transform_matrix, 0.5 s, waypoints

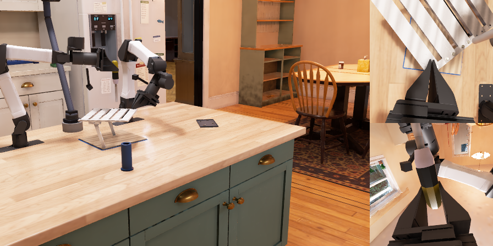R 257 92 320, 46 89 -8, -89 46 -1, 27. L 324 134 149, -10 -60 -80, -99 11 4, 3. Camera 1772 -1031 548, -67 70 -25, 72 69 0
right matrix: -0.032 -0.890 0.456 0.257 -0.075 0.457 0.887 0.092 -0.997 -0.006 -0.081 0.320; gripper: 0.027
left matrix: -0.064 -0.993 -0.095 0.324 -0.794 0.109 -0.598 0.134 0.604 0.037 -0.796 0.149; gripper: 0.003

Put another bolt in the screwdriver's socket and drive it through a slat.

right matrix: -0.031 -0.889 0.456 0.257 -0.074 0.457 0.886 0.091 -0.997 -0.006 -0.080 0.320; gripper: 0.018
left matrix: -0.033 -0.996 -0.080 0.329 -0.820 0.072 -0.568 0.152 0.572 0.047 -0.819 0.161
